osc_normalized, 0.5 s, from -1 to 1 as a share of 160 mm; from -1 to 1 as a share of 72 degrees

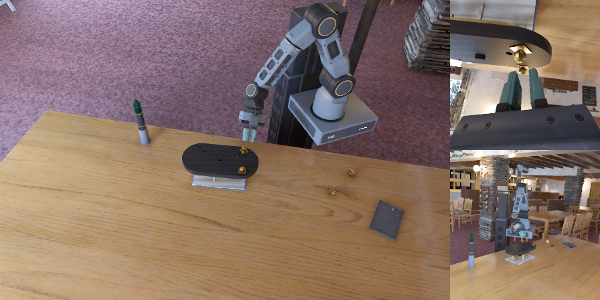R 139 -432 162, 55 -37 -75, 31 92 -23, 16. Base. Camera 969 -854 1088, -63 25 -73, 35 94 1

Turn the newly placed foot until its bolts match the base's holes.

[0.138, 0.027, 0.032, -0.159, 0.160, 0.442, 0.57, 0.000, 0.000, 0.000]
